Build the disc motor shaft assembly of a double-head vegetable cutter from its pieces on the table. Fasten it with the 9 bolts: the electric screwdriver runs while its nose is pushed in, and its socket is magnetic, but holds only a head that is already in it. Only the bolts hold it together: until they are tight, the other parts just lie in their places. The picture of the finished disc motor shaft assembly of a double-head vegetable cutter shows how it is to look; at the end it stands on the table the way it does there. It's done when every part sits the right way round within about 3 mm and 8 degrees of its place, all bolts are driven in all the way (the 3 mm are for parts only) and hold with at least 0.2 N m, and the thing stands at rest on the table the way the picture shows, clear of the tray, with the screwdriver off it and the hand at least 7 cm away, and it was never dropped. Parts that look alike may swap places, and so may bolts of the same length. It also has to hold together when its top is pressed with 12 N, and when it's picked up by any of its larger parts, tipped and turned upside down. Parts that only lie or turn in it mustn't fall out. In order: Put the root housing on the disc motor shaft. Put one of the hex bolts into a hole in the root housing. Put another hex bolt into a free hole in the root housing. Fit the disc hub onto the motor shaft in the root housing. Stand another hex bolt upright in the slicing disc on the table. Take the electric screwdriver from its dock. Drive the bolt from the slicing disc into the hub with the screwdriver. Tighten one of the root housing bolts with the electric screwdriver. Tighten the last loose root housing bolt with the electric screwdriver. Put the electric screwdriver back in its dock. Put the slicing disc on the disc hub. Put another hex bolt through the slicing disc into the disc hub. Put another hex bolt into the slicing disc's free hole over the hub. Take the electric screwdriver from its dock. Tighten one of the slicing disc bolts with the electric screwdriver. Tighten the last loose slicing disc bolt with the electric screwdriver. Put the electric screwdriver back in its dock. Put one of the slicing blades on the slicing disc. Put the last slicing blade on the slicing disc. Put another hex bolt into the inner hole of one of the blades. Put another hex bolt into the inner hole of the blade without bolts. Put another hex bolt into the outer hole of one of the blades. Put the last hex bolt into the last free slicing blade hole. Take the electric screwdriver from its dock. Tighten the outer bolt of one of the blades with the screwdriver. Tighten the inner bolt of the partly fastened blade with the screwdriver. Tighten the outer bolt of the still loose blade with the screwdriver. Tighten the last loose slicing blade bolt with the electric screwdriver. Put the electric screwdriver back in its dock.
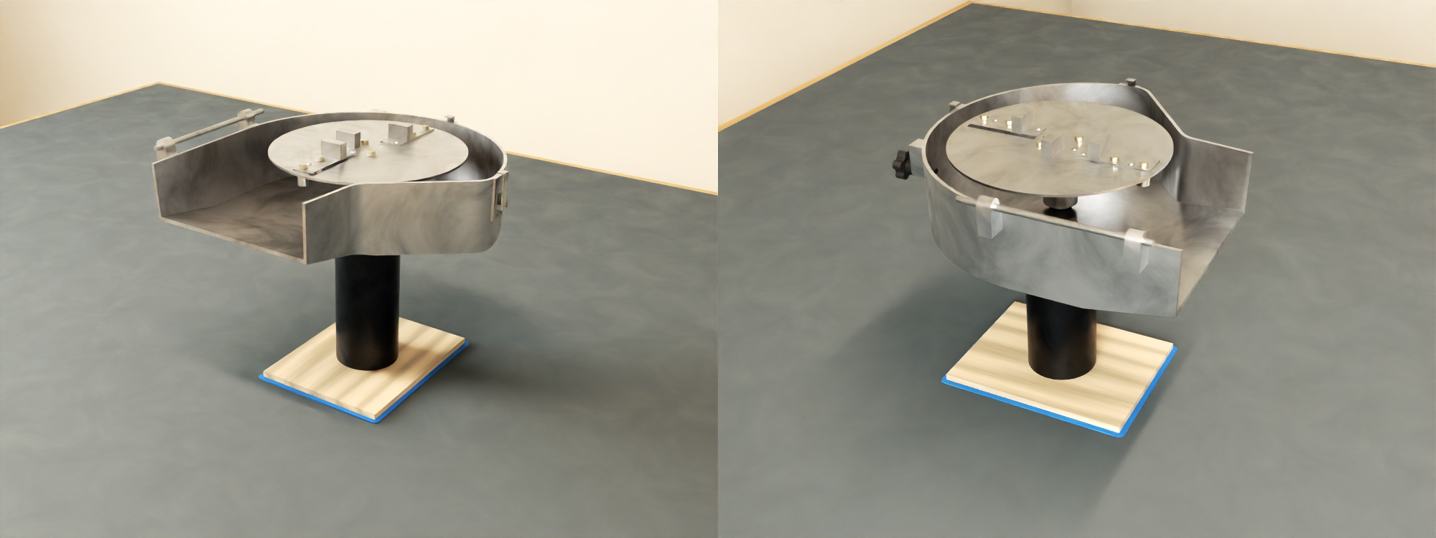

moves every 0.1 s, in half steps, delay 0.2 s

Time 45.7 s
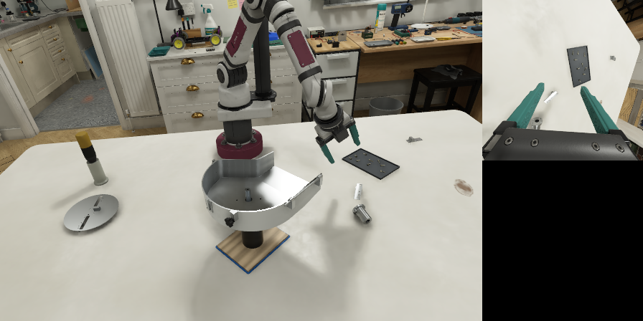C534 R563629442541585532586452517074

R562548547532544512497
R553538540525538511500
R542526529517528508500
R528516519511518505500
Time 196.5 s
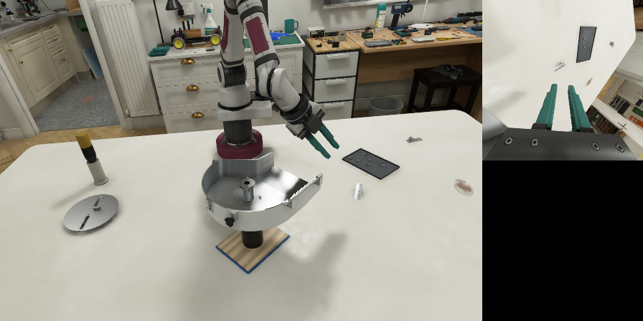C534 R548615424559580512573441535022

R543544557551532504500
R541546558553532504500
R541546558553532504503
R540546554551532506500
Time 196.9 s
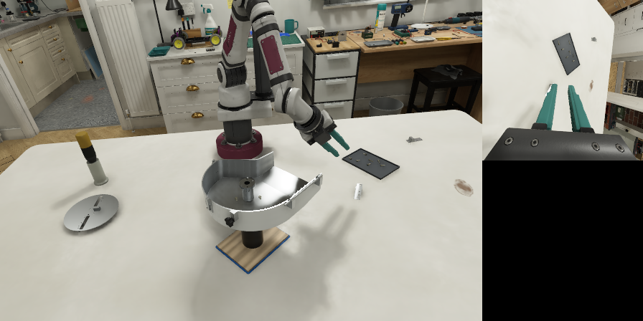C534 R559624437562574525578438491022

R538544554553532506500
R536544552553530506495
R536544552553528506500
R536544554553530506500
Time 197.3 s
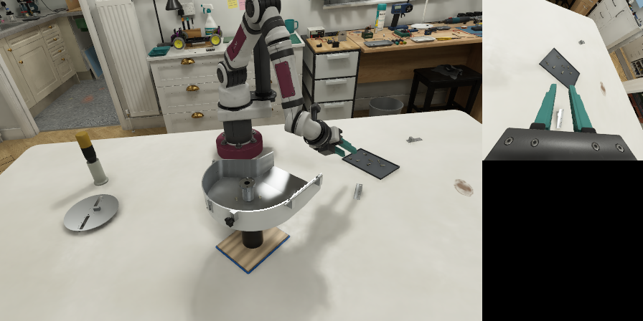C534 R568632448566566536574450456025

R534540550551528504500
R531534543547524503500
R528530533538522500500
R521526524528516499500
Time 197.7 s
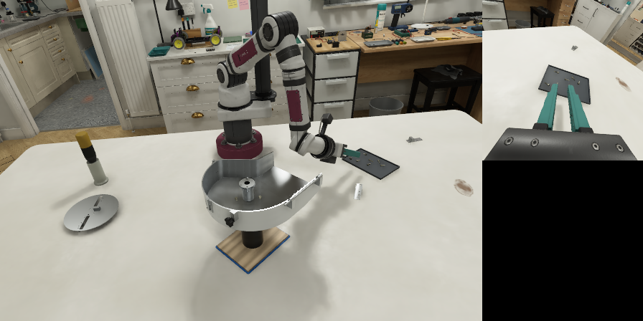C534 R577641460573551546561481423020

R514518517518510498500
R507510507
hold
hold
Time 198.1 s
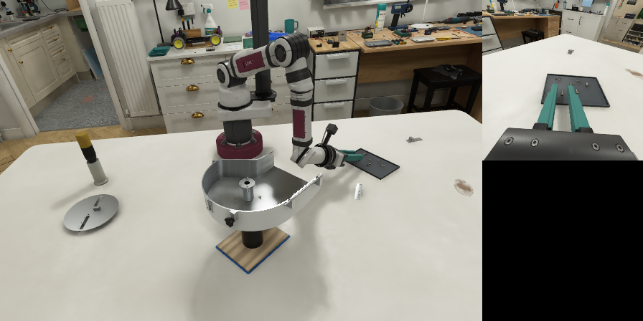C534 R583646465578540547552499414020

hold
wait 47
R500502500500504500492
R502508500500510500500
R502510502500510500500
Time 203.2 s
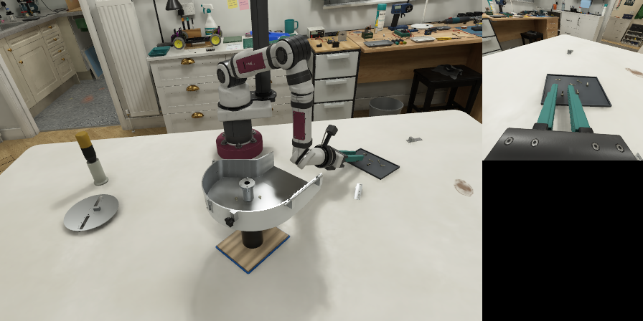C534 R583647465579540547551500414020

R502510500
R500508500
R500508500
R502508500
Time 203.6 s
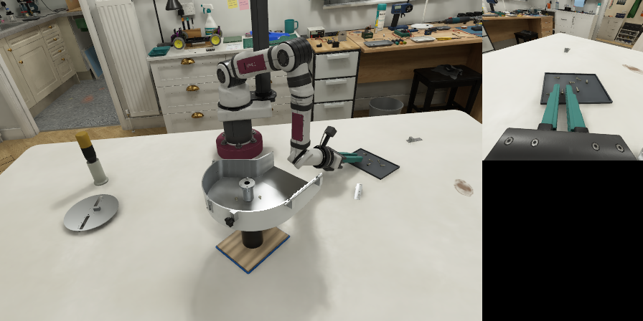C534 R583649465581540542546500411012

R502506500
R500504500
hold
hold
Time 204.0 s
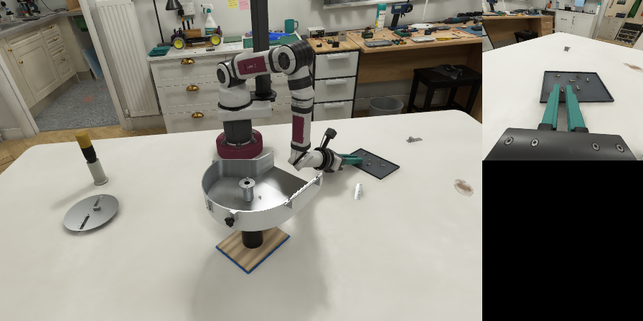C534 R583650465581540543546500411012

R500500500500500500488
hold
hold
hold
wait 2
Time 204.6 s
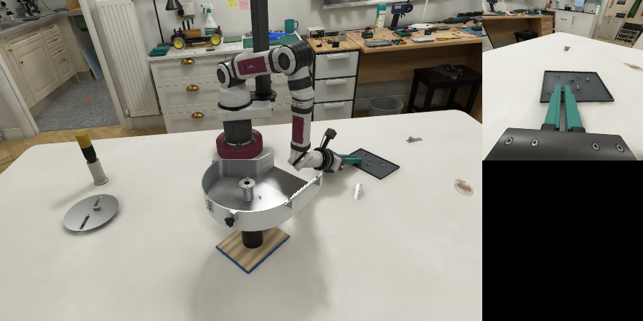C534 R583651465581540542546500411006

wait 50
R494494503498498502500
R485482506497496506500
R467474508495492511500
R439472513492488517500
R413474510486486522500
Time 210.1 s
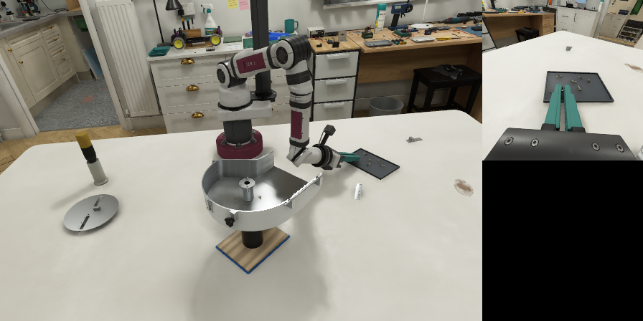C534 R581648466579543543548500412006

R397478500482484522500
R390482489482486522500
R389486479482490522500
R390490472482494522500
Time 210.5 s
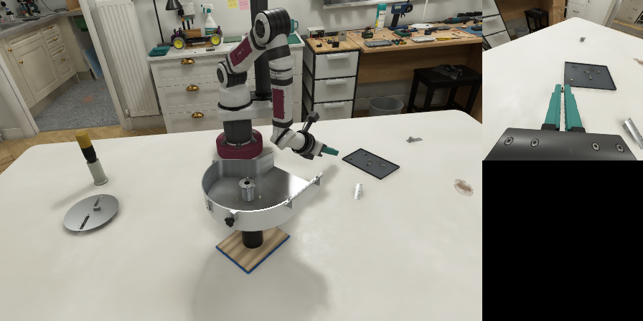C534 R561643467568559544556497417006

R390496468480496522500
R389502466480496522500
R391502466482498520500
R391502466482500520500
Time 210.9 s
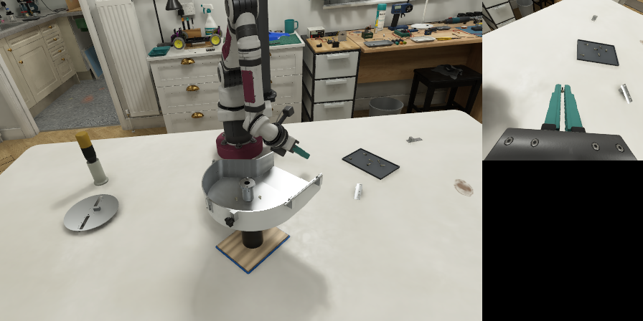C534 R537641461557574536558494419006

R390504468482500522500
R390504468482502522500
R390504468484502520500
R390504468486502520500
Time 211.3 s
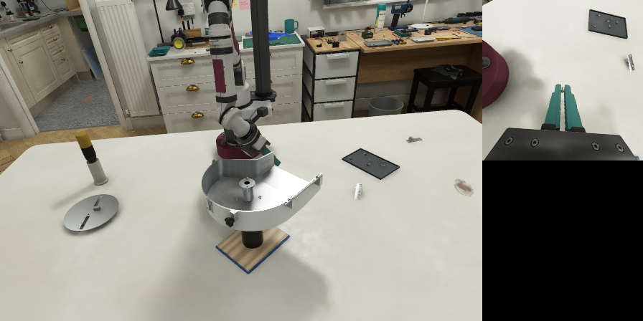C534 R513642454547585525559491419006

R388504469486502520500
R386506469486502520500
R386506469488502519500
R388504469490502519500
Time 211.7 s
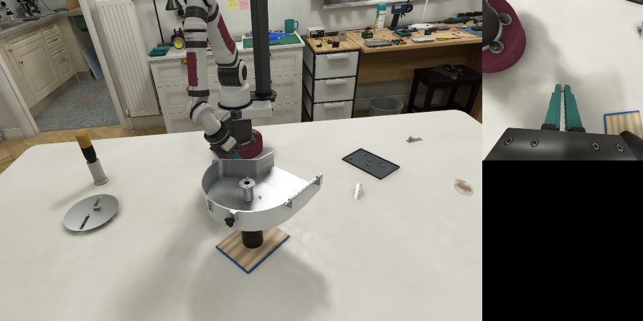C534 R489643447537592513558489419006

R388504469492502519500
R388506471492500519500
R390506472492500519500
R392504472492500519500
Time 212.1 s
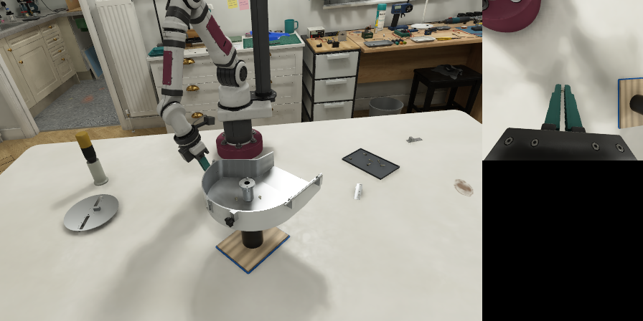C534 R465644441526596506557489419006

R390504470492500519500
R388504469492500519500
R385502465494500519500
R383500465494500519500
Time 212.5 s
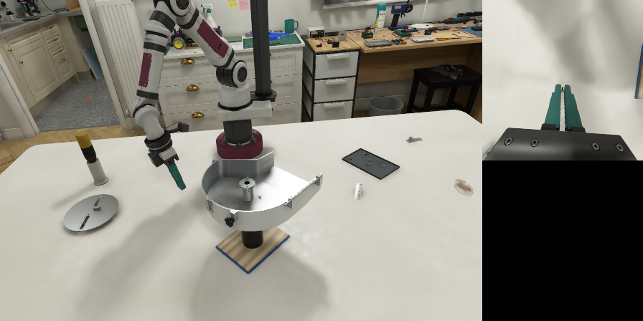C534 R444645436516599501558491419006

R383500467492500519500
R386498471492500519500
R387498477492500521500
R383496479492502521500
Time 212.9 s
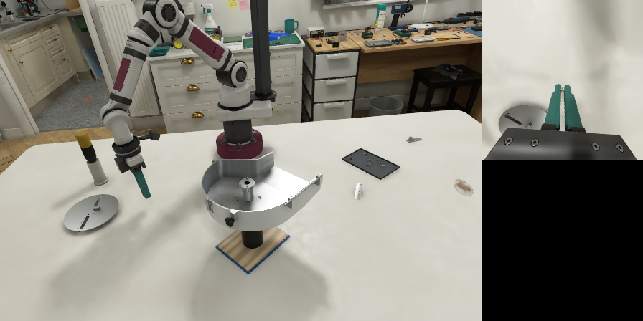C534 R416645428503600496559495420006

R383496481492504521500
R387498483492504521500
R398500486490506519500
R418506491492506515500
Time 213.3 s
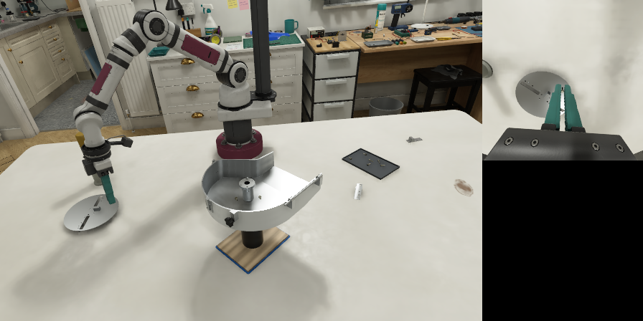C534 R391645424490599491558499419006

R449516496495504509500
R474518499
R490510501498502504500
hold
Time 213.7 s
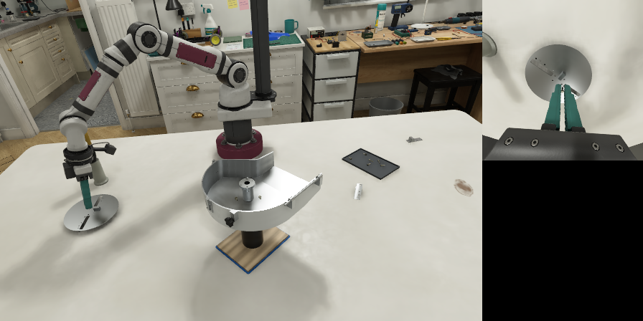C534 R377647422482597487555499417006

R500500500500500500500
hold
hold
hold
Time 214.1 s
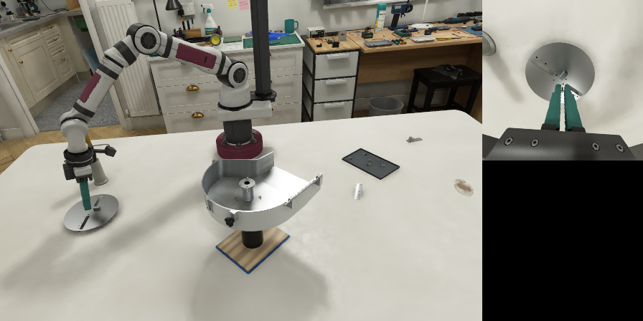C534 R376648422480597487555500417006

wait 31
R500502500
R500508498498500498500
R500514498496500496500
R502514498
R502510500
R500506500
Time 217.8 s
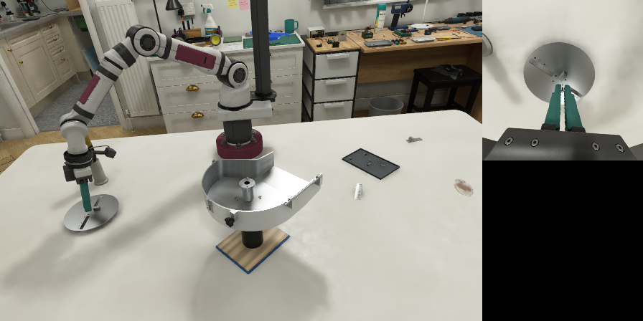C534 R376649422482597485555498417006

R500506500
R500506500
R500506500
R500508500
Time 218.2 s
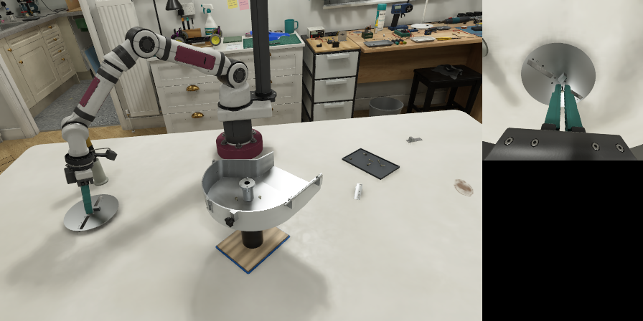C534 R376651422482597485555497417006

R500508500
hold
hold
hold
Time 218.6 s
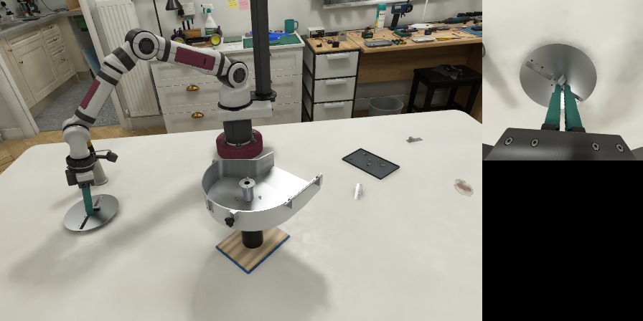C534 R376653422482597485555497417006

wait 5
R500500500500500500515
R500500500500500500506
hold
hold
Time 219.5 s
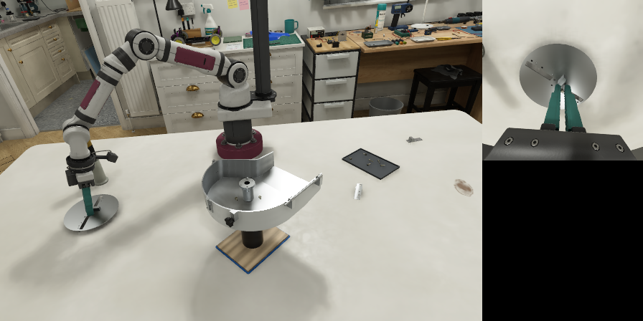C534 R376653422482597485555497417014

hold
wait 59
R500494502
R501478506500502500500
R504460514500508498500
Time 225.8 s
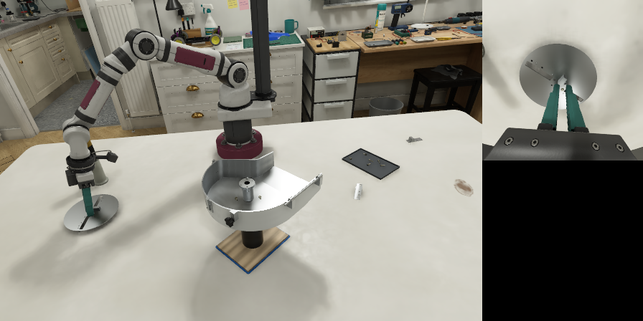C534 R376653422482597485555497417012

R504446534499520494500
R506436556501530492515
R510426569503540490500
R511422579505546491530
